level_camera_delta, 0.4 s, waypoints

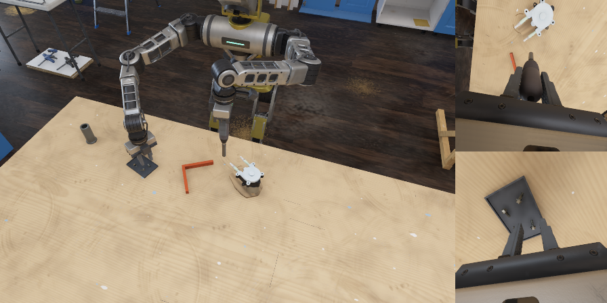R -341 964 773, 0 100 0, 76 0 65, 30. L -15 696 690, -1 100 -1, -16 -1 -99, 32. Base. Camera 1002, 0 76 65, 100 1 0

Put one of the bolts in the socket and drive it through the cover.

R499507500500500500490 L500499500500500500490 B500500500
